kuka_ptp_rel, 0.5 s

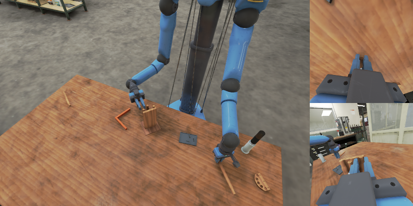R joints 22 -1 86 90 -72 -95, 543 -180 953, 66 75 -2, 75 -66 0, 18. L joints 14 31 51 0 -82 -157, 590 348 789, 2 3 -100, -60 80 2, 13. Torso joints 720. Base. Camera 1074 172 1724, -58 -29 -76, -43 90 -1

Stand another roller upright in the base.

L: PTP_REL {A1 -0.04, A2 -0.68, A3 3.88, A4 0.01, A5 -3.20, A6 -0.05}
L: GRIP(0.1)
